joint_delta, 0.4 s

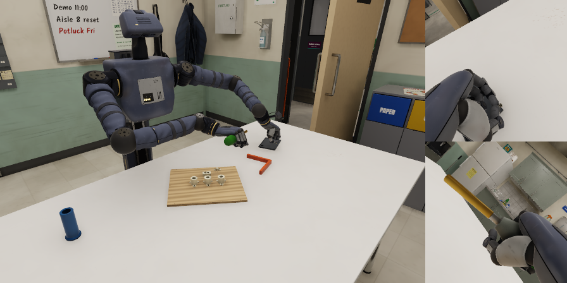R joints 64 11 -85 98 -4 -62 65, 584 131 162, 58 15 -80, 66 50 56, 0, tips 36 63 103, 19 34 72, 5 33 72, -9 28 69, -21 28 68. L joints 43 72 -61 100 39 -83 129, 494 502 42, 23 -8 -97, 2 -100 9, 0, tips 17 -40 105, 19 -54 107, 6 -44 67, -10 -41 59, -22 -40 54. Torso joints 660. Camera 1186 -616 624, -66 63 -41, 69 73 0

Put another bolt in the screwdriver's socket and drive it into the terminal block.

R502500501502505497497500t498502499i502510485m499509483r498511480l499511479 L485552517541559741292500t500498499i500501499m500500500r500500500l500500500
